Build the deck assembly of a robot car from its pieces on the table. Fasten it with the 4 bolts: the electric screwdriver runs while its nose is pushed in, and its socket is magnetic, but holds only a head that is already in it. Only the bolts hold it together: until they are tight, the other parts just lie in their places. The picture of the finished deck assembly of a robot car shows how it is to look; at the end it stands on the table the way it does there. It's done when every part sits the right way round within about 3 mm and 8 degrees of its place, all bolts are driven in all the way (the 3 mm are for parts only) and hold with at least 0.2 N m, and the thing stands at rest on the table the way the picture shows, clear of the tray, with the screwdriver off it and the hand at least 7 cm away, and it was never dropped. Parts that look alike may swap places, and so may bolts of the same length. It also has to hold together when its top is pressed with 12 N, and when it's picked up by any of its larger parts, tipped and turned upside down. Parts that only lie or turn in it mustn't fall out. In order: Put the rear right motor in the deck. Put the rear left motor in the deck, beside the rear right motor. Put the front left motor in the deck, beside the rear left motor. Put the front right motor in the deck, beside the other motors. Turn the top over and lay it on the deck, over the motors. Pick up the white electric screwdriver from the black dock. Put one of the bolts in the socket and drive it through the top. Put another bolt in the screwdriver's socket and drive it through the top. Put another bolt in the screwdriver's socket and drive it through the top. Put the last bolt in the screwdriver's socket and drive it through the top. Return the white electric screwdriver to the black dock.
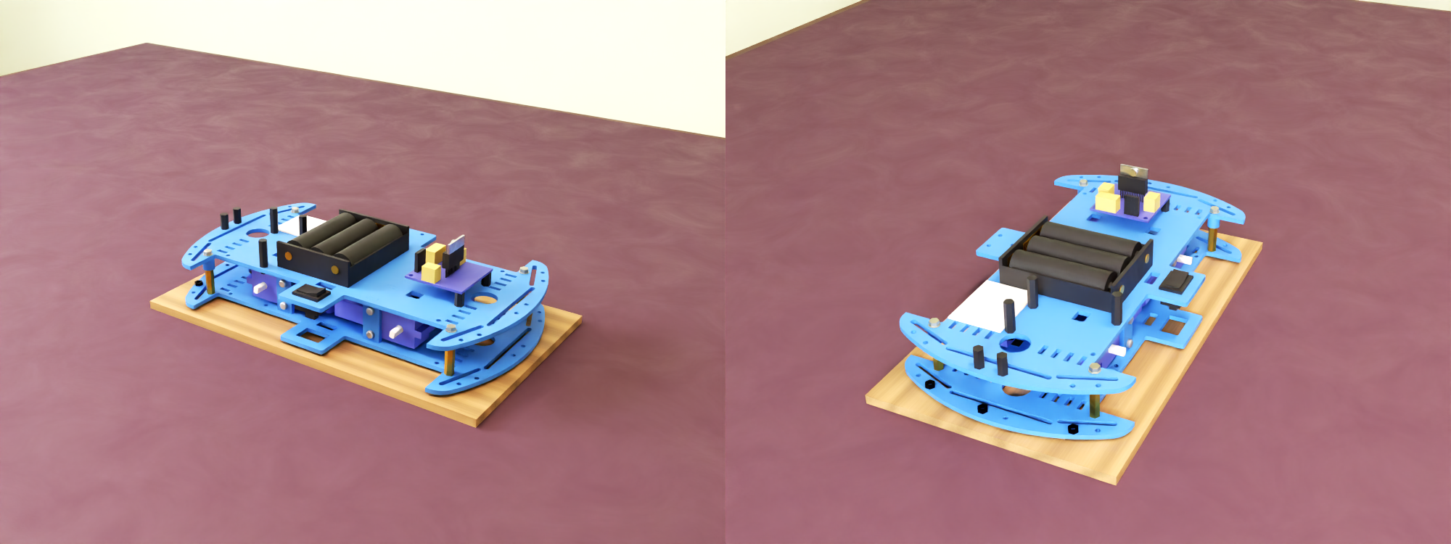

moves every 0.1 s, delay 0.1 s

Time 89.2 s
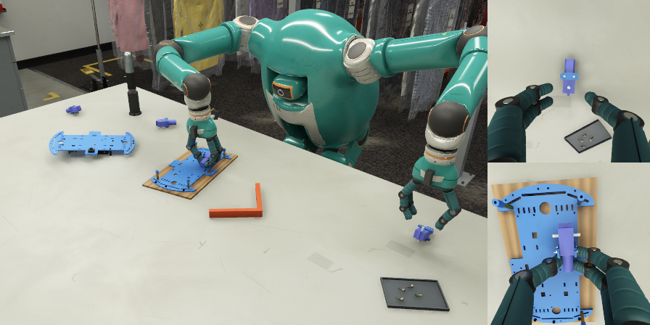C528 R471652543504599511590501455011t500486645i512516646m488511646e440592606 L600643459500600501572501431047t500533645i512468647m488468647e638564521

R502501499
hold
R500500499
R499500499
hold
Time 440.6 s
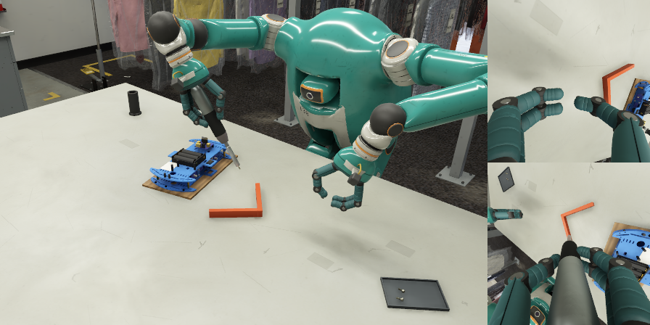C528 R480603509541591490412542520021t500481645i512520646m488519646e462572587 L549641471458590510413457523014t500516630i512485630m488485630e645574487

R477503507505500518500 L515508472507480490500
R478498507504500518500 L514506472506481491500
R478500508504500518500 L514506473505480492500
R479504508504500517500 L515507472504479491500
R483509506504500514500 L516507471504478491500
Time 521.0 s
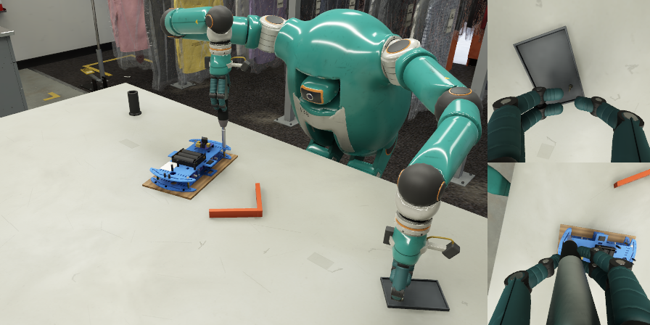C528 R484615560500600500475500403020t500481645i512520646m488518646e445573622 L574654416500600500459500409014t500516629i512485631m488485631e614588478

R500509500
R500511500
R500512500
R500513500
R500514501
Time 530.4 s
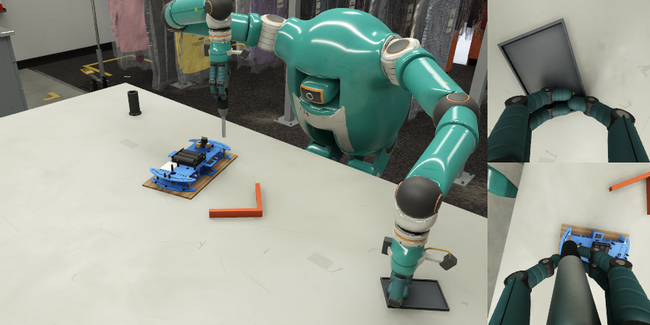C528 R484606561501600500475500403021t500481645i512520647m488518646e446566622 L574660416500600500456500410000t500506629i512495630m488495630e614591479

L500499500t500495496i500506497m500506497
L500494500t500497498i500504499m500504499
L499490500t500499500i500502500m500501500
L500488500t500498499i500502499
L500490500m500501499
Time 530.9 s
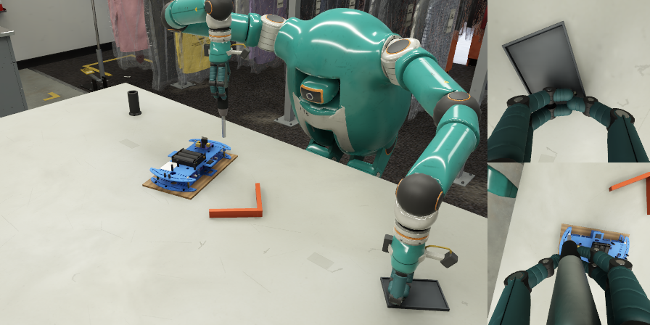C528 R484606560501600500475500403021t500481645i512520647m488518646e446566622 L574658416500600500456500410000t500506629i512497630m488498630e614589479

Lt500497498
Li500502498m500502498
Lt500496497i500503498m500503498
Lt500495497
Lt500494497i500504498m500504498
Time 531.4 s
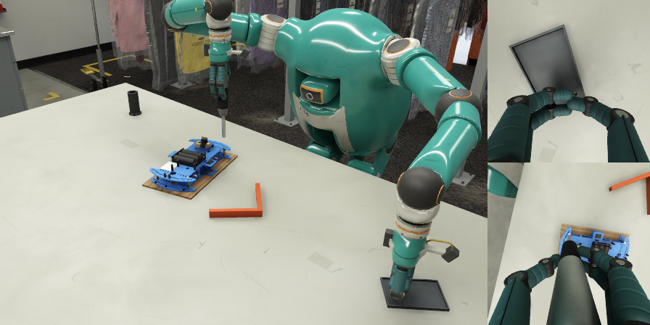C528 R484606560501600500475500403021t500481645i512520647m488518646e446566622 L574656416500600500456500410000t500506629i512497630m488498629e614588479

hold
Lt500496497m500503498
Lt500496498i500503498m500502499
hold
hold
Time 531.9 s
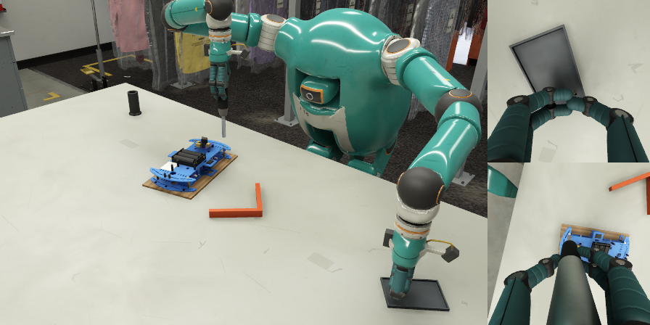C528 R484606560501600500475500403021t500481645i512520647m488518646e446566622 L574656416500600500456500410000t500506629i512497630m488498630e614588479

hold
Lt500497498
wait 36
Rt500526488
hold
hold
hold
hold
R502498496499500499500 L500496501500501500500
R504498487499500496500 L499489503500503501500
R507498477498500492500 L496485510500509503500
R510498469497500488500 L491487523501519506500
R512497466496500486500 L489490530501526508500
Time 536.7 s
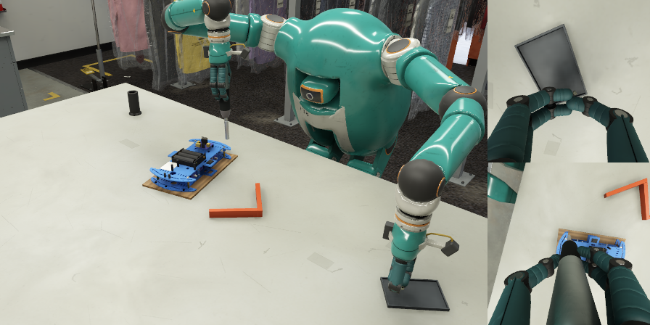C528 R486606555507600499475500403021t500481645i512520647m488518646e446567619 L573652418498600500451499413000t500505629i512497630m488498630e618586479

R511498468497500487500 L488491531500526509500
R510499470497500489500 L488492529499523509500
R509498470496500489500 L489493528499522508500
R509497470496500488500 L490493526499521508500
R510498468497500488500 L490493525499520508500
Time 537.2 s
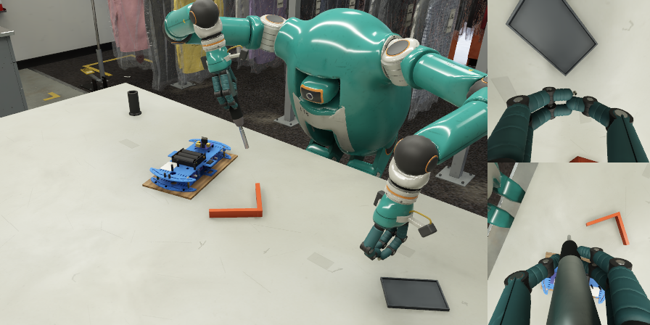C528 R493605538530595493475501403021t500481645i512520647m488518646e449573608 L567647434484599503418488443000t500505629i512497630m488498630e632582481

R510498468497500488500 L490493525498521508500
R510498468496500488500 L489494527496522508500
R509498470496500488500e510507482 L490494528496522509500
R509498471497500489500 L492495526496520508500
R510498471497500489500 L492494525495519508500
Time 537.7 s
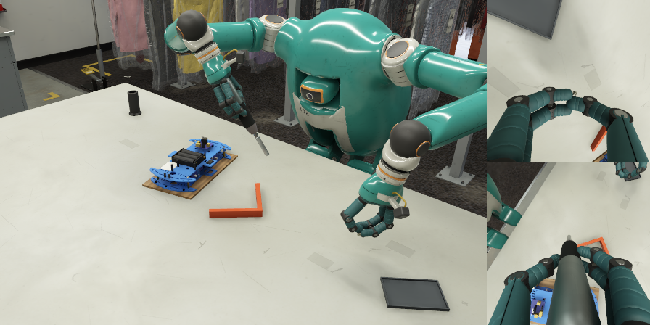C528 R498604520551585488476501403021t500481645i512520647m488518646e454578597 L561644448471596506406473481000t500505629i512497630m488498630e640579484

R511501471497500489500 L489495528495521509500
R511500469496500488500 L489492527494521509500
R512499465496501487500 L490492525494519509500
R514500465496501487500 L490493524493518509500
R517503468496500488500 L489493525492519509500
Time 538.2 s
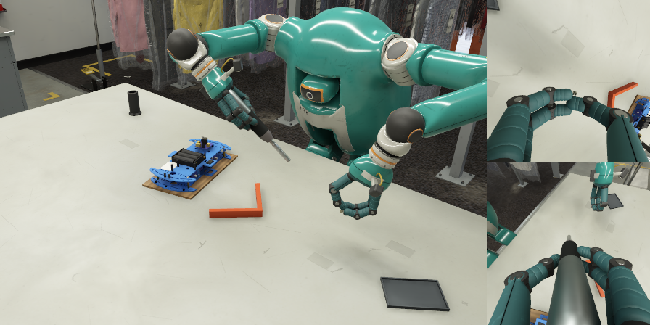C528 R505604503569571484476501403021t500481645i512520647m488518646e464583584 L555640462459591509411458519000t500505629i512497630m488498630e646575488

R516506477497500492500 L489493527492520509500
R515509488 L490492527492519510500
R510507496 L491492527491519510500
R505503499500500500500 L489491530489521511500
L489492527489519510500
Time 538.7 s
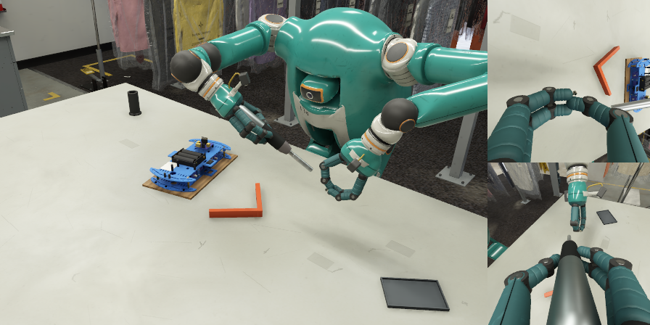C528 R513607493577561482476501403021t500481645i512520647m488518646e472587576 L548635478446583512436451559000t500505629i512497630m488498630e651571491

L492495520492514508500
L496497512496508505500
L499499505498504502500
L500499501
hold
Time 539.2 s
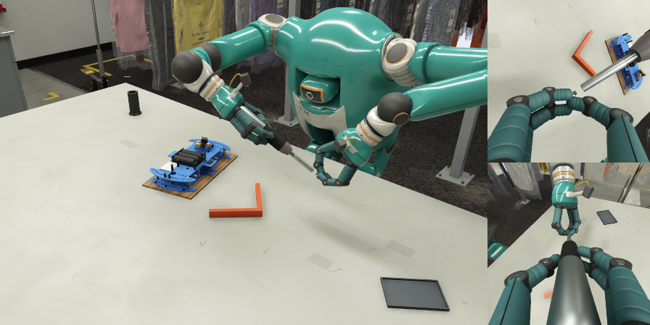C528 R513607493577561482477501403021t500481645i512520647m488518646e472587576 L545633486440579513454452575000t500505629i512497630m488498630e652571491

hold
hold
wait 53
L499499501500499497500
L497498501499499492500
L496497501499499492500
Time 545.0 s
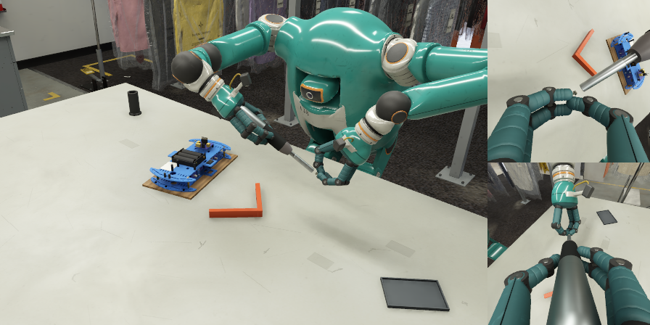C528 R513607493577561482476501403021t500481645i512520647m488518646e472587576 L545633486445582513451455575000t500505629i512497630m488498630e650572490

L496497501
L497497501
L498498500
hold
L499499500
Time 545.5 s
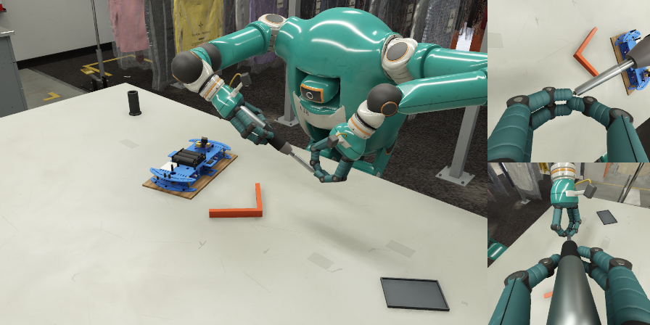C528 R513607493577561482476501403021t500481645i512520647m488518646e472587576 L544632486447584512449457575000t500505629i512497630m488498630e648573489

R500499501501501499500
R500499500503503499500 L499499500
R500499500507506499500i500476490
R500499500511509498500 L500499501
R501499500515512496500e498495501
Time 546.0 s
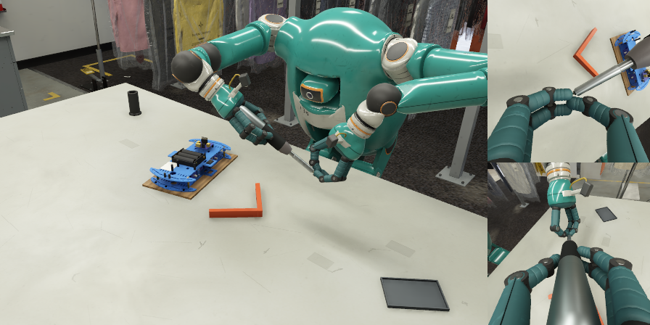C528 R513607493577562481468511406021t500481645i512520646m488518646e472587577 L543631486447584512449457575000t500505629i512497630m488498630e648573489

R501499500518514495500
R501498500522518495500 L499499500
R501498500526522494500
R500498500529524493500
R500498500531525492500 Lt500496497i500505498m500504498
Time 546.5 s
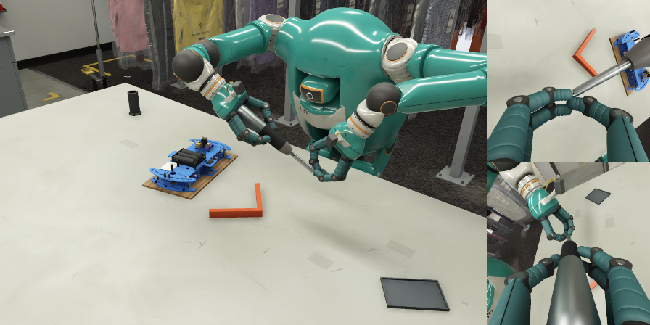C528 R514607493576562481445547431021t500481645i512520646m488518646e471585577 L543631486447584512449457575000t500505629i512497630m488498630e648574488

R501498500532526493500 Lt500499499i500501499m500500499
R500498499531525493500
R500498499529524493500e500491500 L500500501t500498498i500503499m500502499
R500498499527522494500
R500498500522518495500
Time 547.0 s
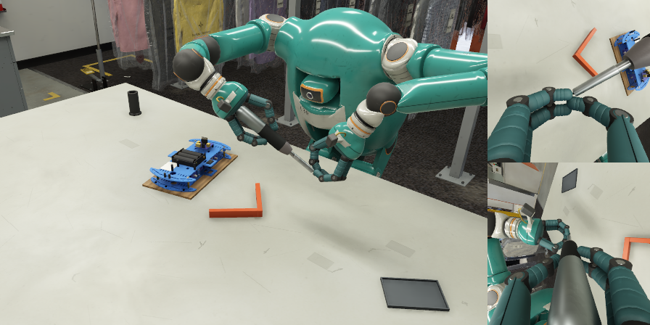C528 R514606492576563482436577497020t500481645i512520647m488518646e472582577 L543631486447584512449457575000t500506629i512497630m488497630e648574488

R501499500516514496500
R500499500509508498500
R500499500503503499500
hold
hold
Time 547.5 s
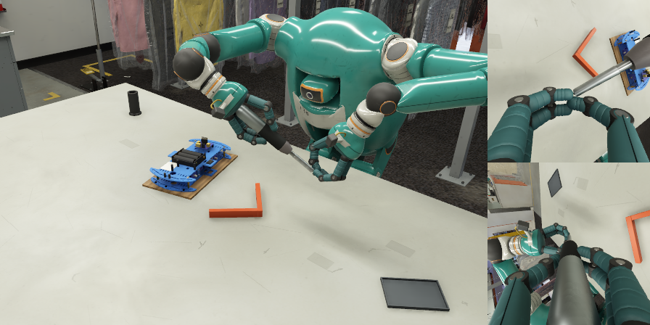C528 R514606492576563482442578524020t500481645i512520647m488518646e472580577 L543631486447584512449457575000t500506629i512497630m488498630e648574488

R500499499500500500500
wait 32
Rt500525488
hold
hold
hold
hold
hold
hold
hold
hold
hold
hold
hold
hold
hold
hold
hold
hold
hold
Rm500480491 L500501500i500502499
Lt500502499i500497499m500496500
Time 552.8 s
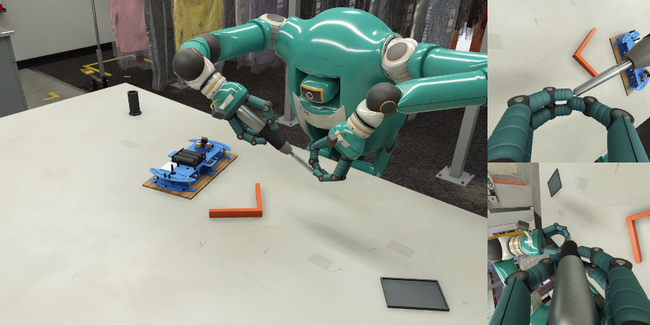C528 R514606492576563483441578524020t500481645i512520647m488518646e472580576 L543631486447584512449457575000t500506629i512497630m488498630e648574488

Lt500507500i500491500m500490500
Lt500509501i500488501m500488501
Lt500508501i500490501
hold
hold
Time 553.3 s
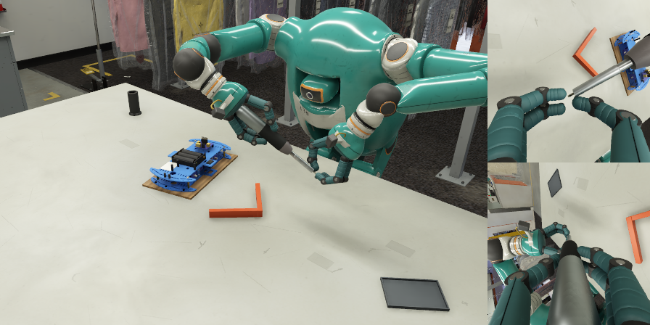C528 R514606492576563482441578524020t500481645i512520647m488518646e472580576 L543631486447584512449457575010t500514630i512487631m488487631e648574488

Lm500499500
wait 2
R497497501 L501501500
R492493502 L505505499
R484490505500500502500 L510508498
R473491511501500506500 L514510497
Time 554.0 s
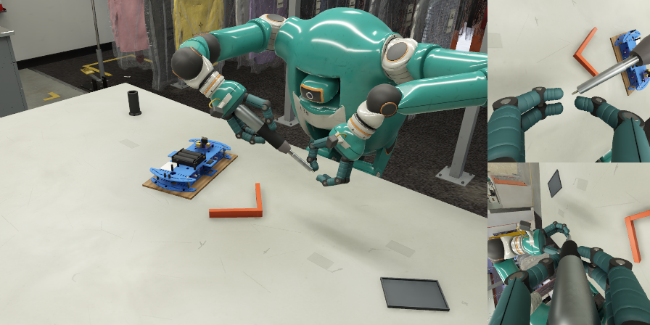C528 R512605492576563482442578524020t500481645i512520647m488518646e472580577 L544632486447584512449457575014t500517629i512485631m488485631e648573489

R465493516502499510500 L514510497
R463496518502499513500 L512509497
R465498518502499513500 L509506498
R468499517502499513500e490485512 L505503499
R470500516502499512500 Le500497501
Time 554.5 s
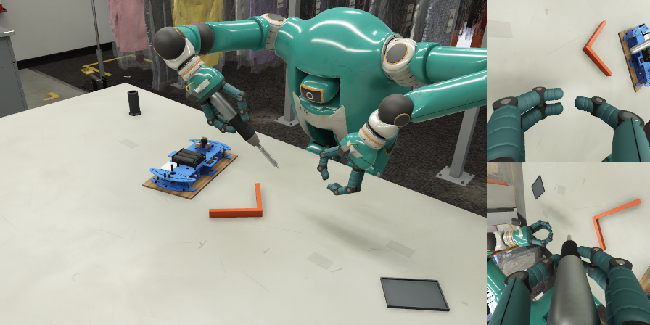C528 R495602500564576485428565525020t500481645i512520647m488518646e467573582 L550637485447584512449457575014t500517629i512485631m488485631e653570492

R471500515502499511500
R471498514502499511500
R470502515503499511500
R470500514502499512500
R469500515502499512500
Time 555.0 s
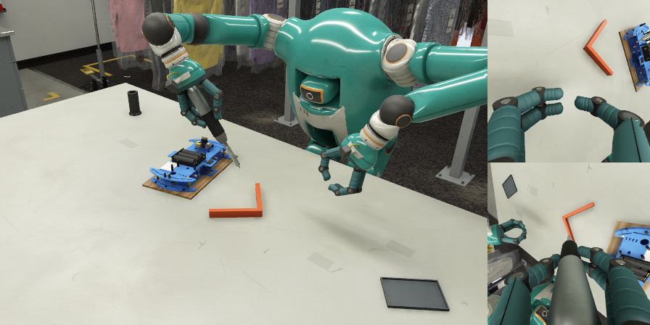C528 R478603508546588489416547525020t500481645i512520647m488518646e463567587 L551637485447584512449457575014t500517629i512485631m488485631e653569492

R469499515502499512500
R471499514503499511500
R473499514503499511500
R472500514502499511500
R470500515502499512500m500480492e495491510
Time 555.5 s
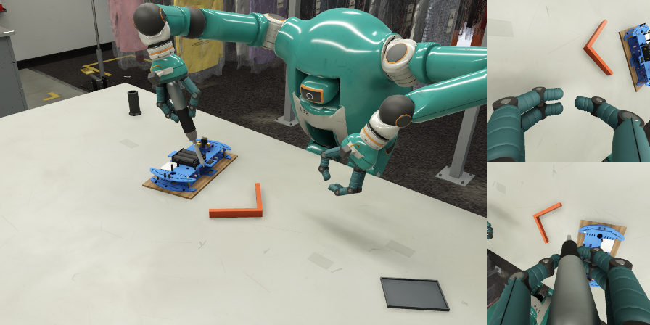C528 R462604516526596494407527526020t500481645i512520647m488518646e460564591 L551637485447584512449457575014t500517629i512485631m488485631e653569492

R468500516503499513500
R468500515503498513500
R469504515503498512500
R474507513502499510500
R486512508501500506500
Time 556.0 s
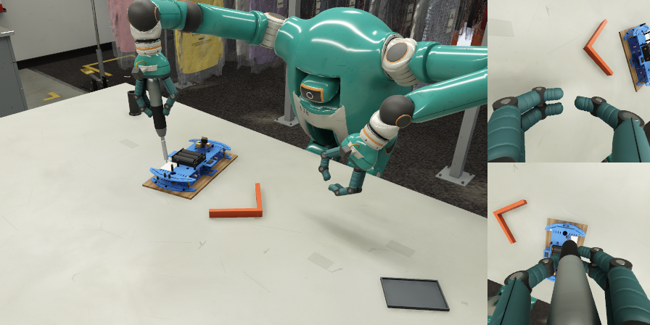C528 R444605524504600499403504523020t500481645i512520647m488518646e457561597 L551637485447584512449457575014t500517629i512485631m488485631e653569492

R497513503
hold
hold
hold
hold
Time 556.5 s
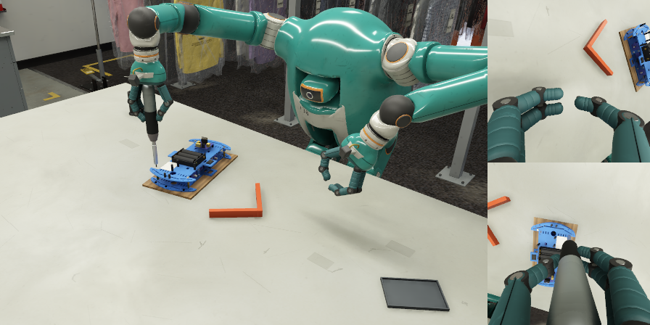C528 R440610526499600500403499523020t500481645i512520647m488518646e456562599 L551637485447584512449457575014t500517629i512485631m488485631e653569492

hold
hold
hold
hold
hold
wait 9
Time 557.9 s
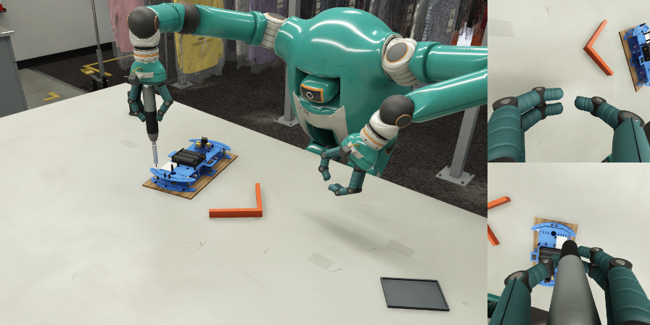C528 R440610526499600500403499523020t500481645i512520647m488518646e456562599 L551637485447584512449457575014t500517629i512485631m488485631e653569492

hold
hold
hold
hold
hold
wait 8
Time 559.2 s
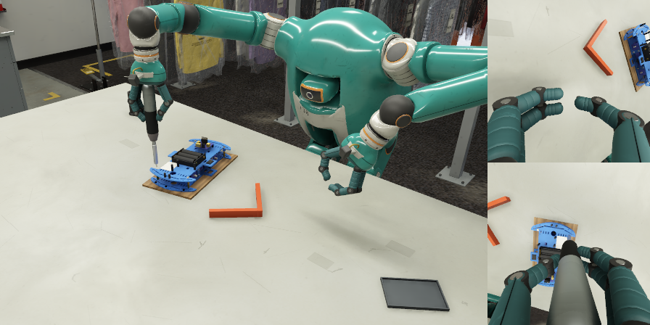C528 R440610526499600500403499523020t500481645i512520647m488518646e456562599 L551637485447584512449457575014t500517629i512485631m488485631e653569492

hold
hold
hold
hold
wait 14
R500500500
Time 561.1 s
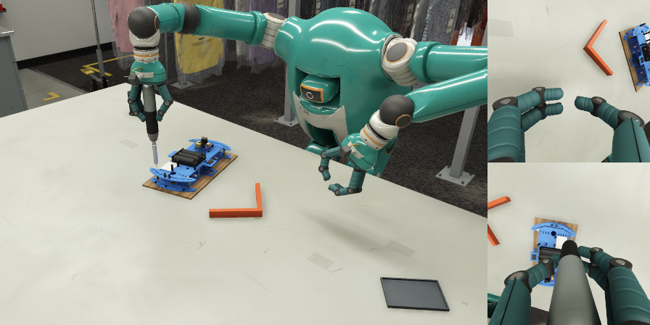C528 R440610526499600500403499523020t500481645i512520647m488518646e456562599 L551637485447584512449457575014t500517629i512485631m488485631e653569492

R500501500
R501502499
R501502499
R500502500
R500502500
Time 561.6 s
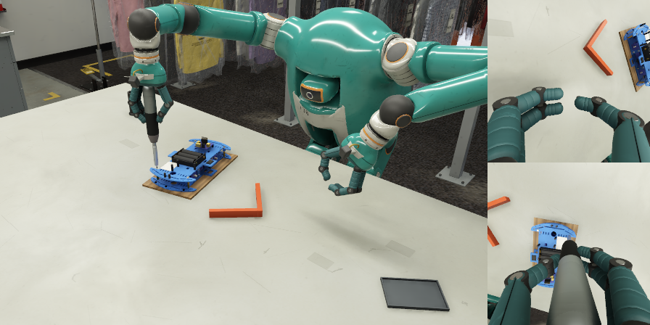C528 R441611526499600500403499523020t500481645i512520647m488518646e456563599 L551637485447584512449457575014t500517629i512485631m488485631e653569492

R500501500
R500501500
R500501500
R500501500
R500502500
hold
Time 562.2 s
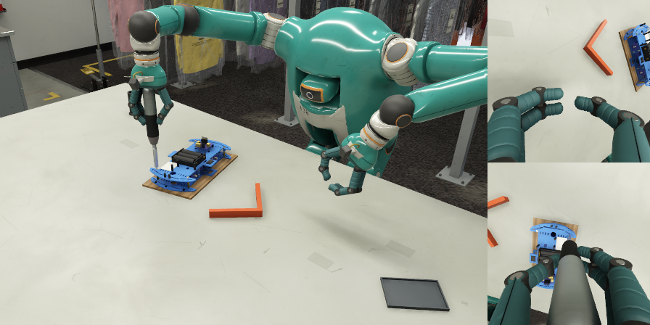C528 R441612526499600500403499523020t500481645i512520646m488518646e455564599 L551637485447584512449457575014t500517629i512485631m488485631e653569492

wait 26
Rm500481492
hold
hold
hold
hold
hold
hold
hold
hold
hold
hold
hold
hold
hold
hold
hold
hold
hold
hold
hold
hold
hold
R500500500
R500499500e501496500
R500498500
R500497500
hold
hold
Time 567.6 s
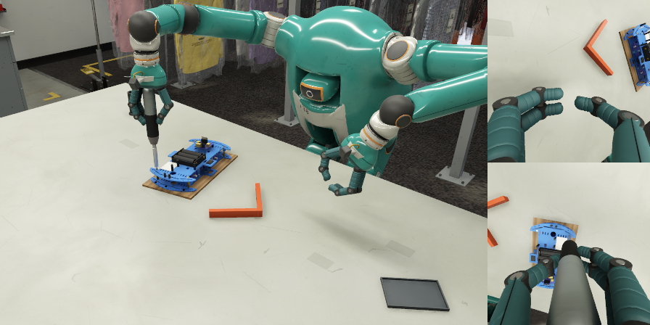C528 R440612526499600500403499524020t500481645i512520647m488518646e456563599 L551637485447584512449457575014t500517629i512485631m488485631e652569492

hold
hold
hold
hold
hold
hold
hold
hold
hold
hold
hold
hold
Ri500476489
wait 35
R500500501
R500501502
R500501502
R501501501
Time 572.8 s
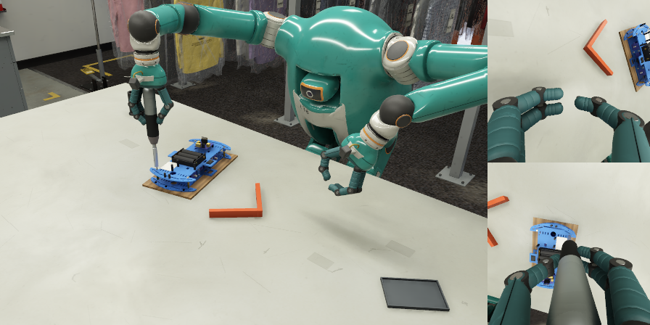C528 R440612526499600500403499523020t500481645i512520646m488518646e455563600 L551637485447584512449457575014t500517629i512485631m488485631e652569492

hold
hold
hold
hold
hold
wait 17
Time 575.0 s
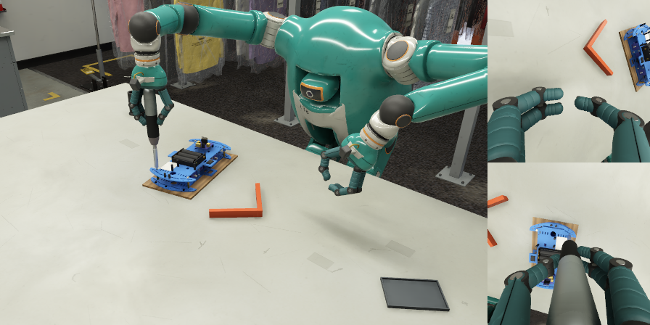C528 R441612526499600499403499523020t500481645i512520646m488518646e455563600 L551637485447584512449457575014t500517629i512485631m488485631e652569492

hold
hold
hold
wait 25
R500500500
R500503500
